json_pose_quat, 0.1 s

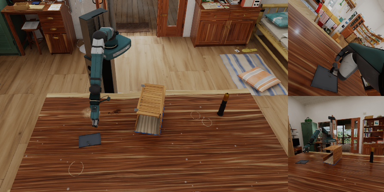R 515 -605 136, 11 -17 -98, 58 -79 21, 1, tips 18 35 106, 19 59 107, 6 44 74. Base. Camera 1321 -1146 1282, -44 57 -69, 79 62 1
{"arm": {"position": [0.515, -0.605, 0.136], "rotation": [0.101, 0.945, 0.311, 0.027], "gripper": 0.001, "thumb": [0.018, 0.035, 0.106], "index": [0.019, 0.059, 0.107], "middle": [0.006, 0.044, 0.074]}, "base": [0.000, 0.000, 0.000]}

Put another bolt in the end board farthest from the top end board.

{"arm": {"position": [0.499, -0.634, 0.097], "rotation": [0.087, 0.960, 0.262, 0.049], "gripper": 0.002, "thumb": [0.018, 0.034, 0.106], "index": [0.018, 0.059, 0.108]}}
